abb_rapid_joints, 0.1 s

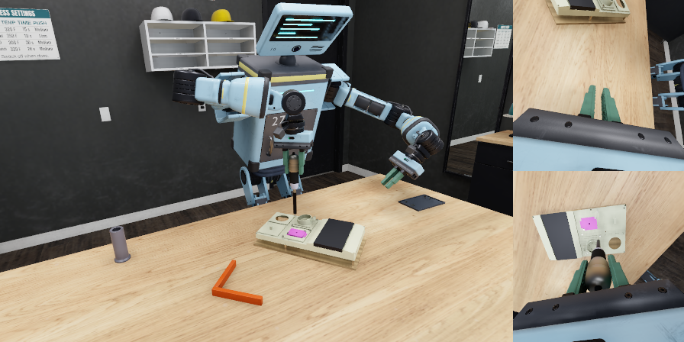R joints 125 48 -109 112 -83 79 -69, 450 -224 998, 0 1 -100, -75 -66 -1, 34. L joints 77 44 -71 82 -66 75 -61, 475 172 875, -26 -66 -70, -95 7 29, 12. Torso joints 463. Base. Camera 1203 -731 1294, -85 42 -31, 46 89 -5
T_ROB_R: MoveAbsJ [125.1,47.9,-108.9,112.4,-82.8,79.0,-69.4], vmax, fine, tool0;
T_ROB_R: g_MoveTo 34.3;
T_ROB_L: MoveAbsJ [76.7,44.3,-70.7,82.4,-66.3,75.2,-61.1], vmax, fine, tool0;
T_ROB_L: g_MoveTo 12.3;
Set_torso [462.9];
Set_base [0.0,0.0,0.0];

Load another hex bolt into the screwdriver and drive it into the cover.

T_ROB_R: MoveAbsJ [123.1,47.7,-109.6,112.1,-84.8,77.5,-69.1], vmax, fine, tool0;
T_ROB_R: g_MoveTo 0.0;
T_ROB_L: MoveAbsJ [77.8,47.9,-72.5,84.6,-71.4,73.4,-54.2], vmax, fine, tool0;
Set_base [0.0,-0.1,0.0];
